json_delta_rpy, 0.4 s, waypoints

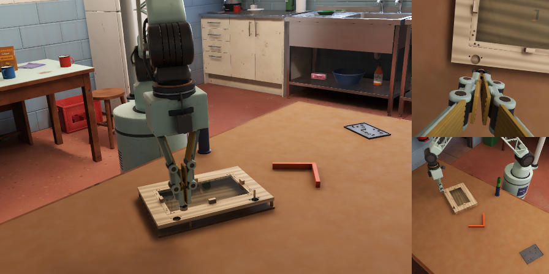R -65 -798 112, 1 2 -100, 100 5 1, 3. Base. Camera -254 -1656 574, 26 90 -35, 95 -30 -5

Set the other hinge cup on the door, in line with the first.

{"arm": {"position": {"x": -12.7, "y": -9.8, "z": -5.9}, "rotation": {"roll": -0.6, "pitch": 0.9, "yaw": 0.8}, "grip": 0.00}, "base": {"forward": 0.1, "left": 0.1, "turn_left": 0.0}}
